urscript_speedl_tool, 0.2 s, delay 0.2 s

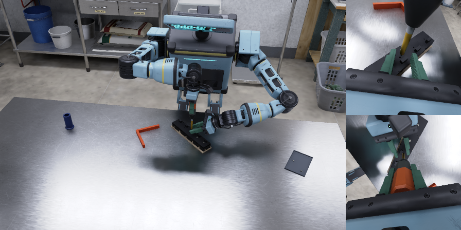R 97 945 1267, 0 100 0, -23 0 -97, 33. L 105 1079 1269, -84 50 19, 22 0 97, 33. Base. Camera 1133, 0 61 79, 100 0 0

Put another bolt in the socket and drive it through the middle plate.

speedl(in_tool([0.002, 0.000, 0.003, 0.00, 0.00, 0.00]), a=5) # right
rq_move(254) # right
speedl(in_tool([0.000, 0.000, 0.000, 0.00, 0.00, 0.00]), a=5) # left
rq_move(178) # left
set_base([0.000, 0.000, 0.00])
